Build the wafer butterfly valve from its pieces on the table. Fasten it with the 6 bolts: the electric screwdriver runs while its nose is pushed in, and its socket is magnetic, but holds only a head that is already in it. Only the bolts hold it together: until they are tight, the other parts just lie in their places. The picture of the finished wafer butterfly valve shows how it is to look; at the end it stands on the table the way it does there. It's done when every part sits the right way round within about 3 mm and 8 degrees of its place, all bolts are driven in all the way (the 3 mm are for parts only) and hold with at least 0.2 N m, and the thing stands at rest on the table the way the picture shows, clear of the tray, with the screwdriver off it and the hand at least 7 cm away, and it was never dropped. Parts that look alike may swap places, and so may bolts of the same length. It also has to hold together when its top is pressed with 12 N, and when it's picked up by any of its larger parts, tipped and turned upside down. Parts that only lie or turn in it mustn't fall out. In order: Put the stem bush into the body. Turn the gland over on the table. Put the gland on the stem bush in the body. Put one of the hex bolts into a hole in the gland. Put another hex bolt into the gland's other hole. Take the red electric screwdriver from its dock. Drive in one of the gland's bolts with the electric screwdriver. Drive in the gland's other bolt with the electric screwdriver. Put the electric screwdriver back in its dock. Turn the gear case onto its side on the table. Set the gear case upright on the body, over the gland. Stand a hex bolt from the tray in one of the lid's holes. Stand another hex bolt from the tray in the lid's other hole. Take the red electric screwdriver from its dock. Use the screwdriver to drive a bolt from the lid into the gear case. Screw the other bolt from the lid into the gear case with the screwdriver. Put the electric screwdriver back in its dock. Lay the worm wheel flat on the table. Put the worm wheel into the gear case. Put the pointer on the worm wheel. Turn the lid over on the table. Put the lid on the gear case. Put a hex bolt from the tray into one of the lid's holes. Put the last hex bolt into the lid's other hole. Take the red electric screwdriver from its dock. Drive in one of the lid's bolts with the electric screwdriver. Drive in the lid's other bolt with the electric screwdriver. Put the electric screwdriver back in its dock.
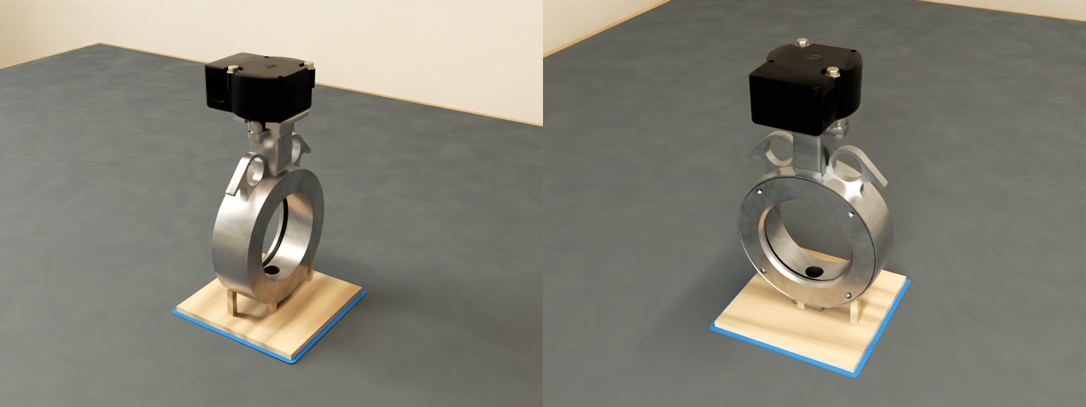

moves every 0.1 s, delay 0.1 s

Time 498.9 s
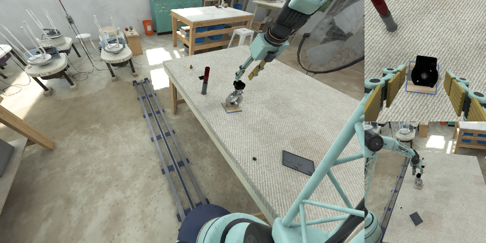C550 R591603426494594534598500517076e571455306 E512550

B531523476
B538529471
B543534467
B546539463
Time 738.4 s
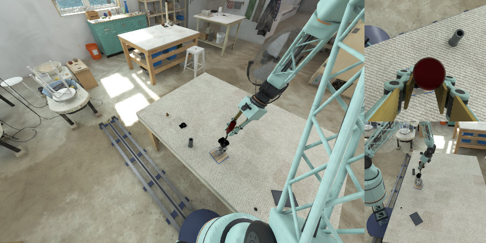C550 R577673376462592490475501597034e592486343 E512550

R501500500
R501500500
R500501500
R500501500
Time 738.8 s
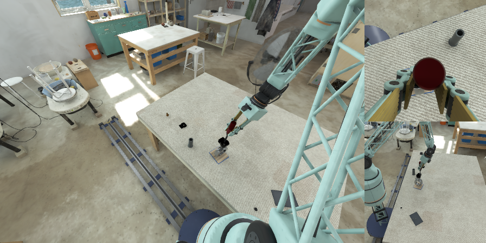C550 R577673376462592490475500597034e593487343 E512550

R500501499
R500501499
R500501500
hold
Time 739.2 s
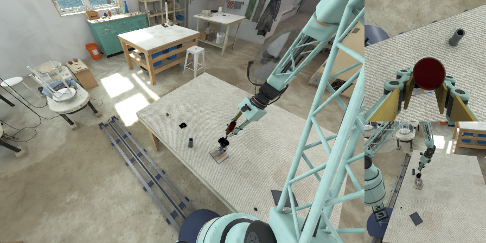C550 R577674376462592490475500597034e593487343 E512550

R500500500
R501500500
hold
R500499500
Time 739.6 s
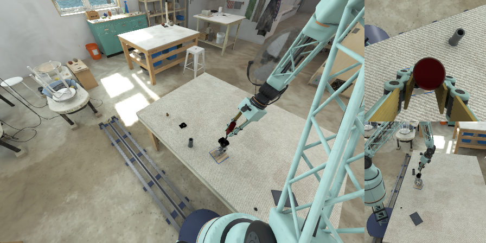C550 R577675376462592490475500597034e593487344 E512550

hold
hold
hold
hold
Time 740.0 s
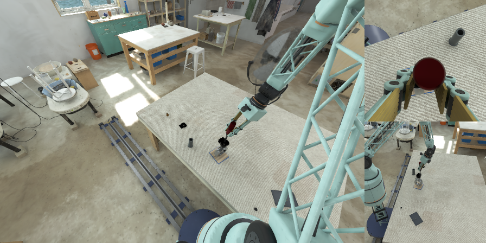C550 R577675376462592490475500597034e593487344 E512550

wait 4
R500500500
R500501500
R500502500
R500503500
hold
R500502500
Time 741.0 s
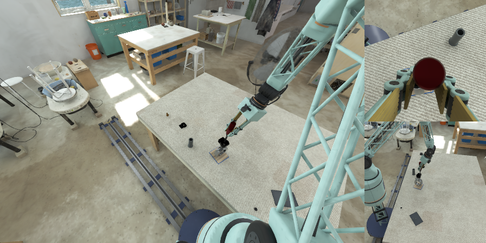C550 R577675376462592490475500597034e593488344 E512550

R500503500
hold
hold
hold
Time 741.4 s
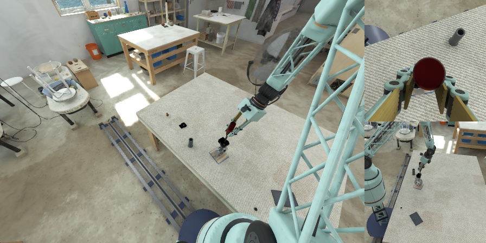C550 R577675376462592490475500597034e593488344 E512550

R500503499
hold
hold
hold
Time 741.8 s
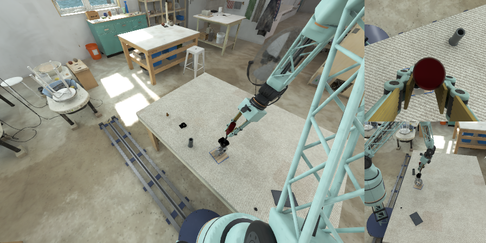C550 R577676376462592490475500597034e594488344 E512550

R499503500
hold
R500503500
hold
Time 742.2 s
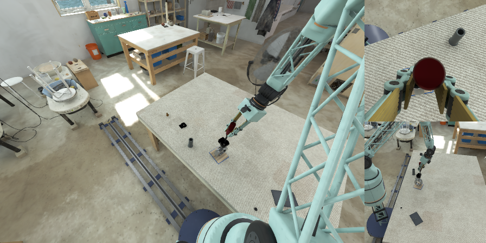C550 R577676376462592490475500597034e593488344 E512550

hold
hold
R499503500
hold
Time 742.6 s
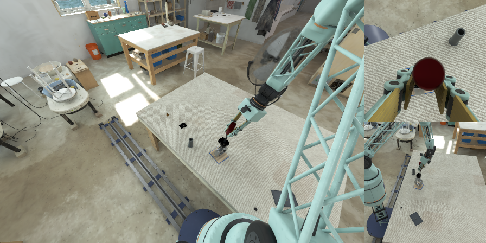C550 R577676376462592490475500597034e594488345 E512550

hold
hold
R500503500
hold
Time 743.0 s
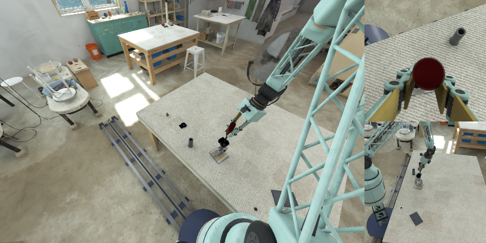C550 R577676376462592490475500597034e593489345 E512550

hold
hold
R499503500
hold
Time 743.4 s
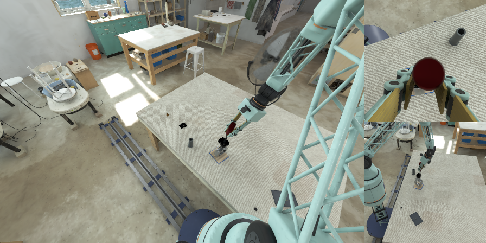C550 R577676376462592490475500597034e594489345 E512550

hold
hold
R500503500
hold
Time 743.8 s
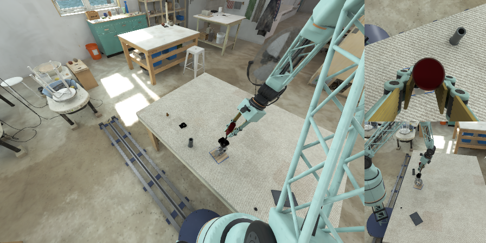C550 R577676376462592489475501597034e593489345 E512550

hold
hold
hold
hold
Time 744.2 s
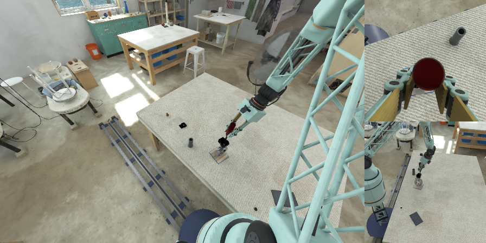C550 R577677376462592490475500597034e594489345 E512550

R499503500
hold
R500503500
hold
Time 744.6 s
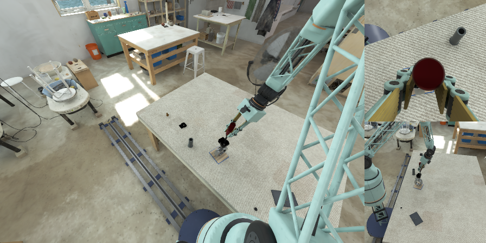C550 R577677376462592490475500597034e593489345 E512550

hold
hold
hold
hold
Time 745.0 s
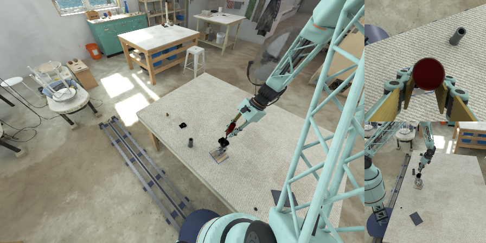C550 R577677376462592490475500597034e594489345 E512550

hold
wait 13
R499502500
R499497500
R499491500
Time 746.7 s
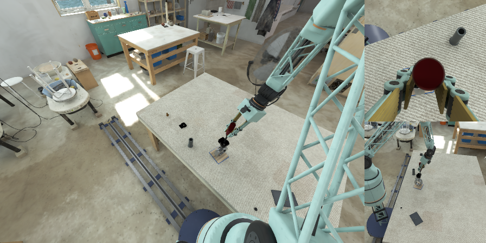C550 R577677376462592490475500597034e594489345 E512550

R500485500
R500479500
R500476500
R499476501
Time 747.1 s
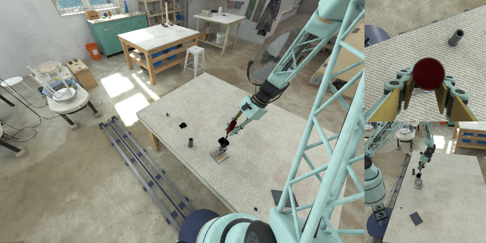C550 R577671376462592490475500597034e592485341 E512550

R494481502
R487487503
R475493507500498501500
R464496511500497501500
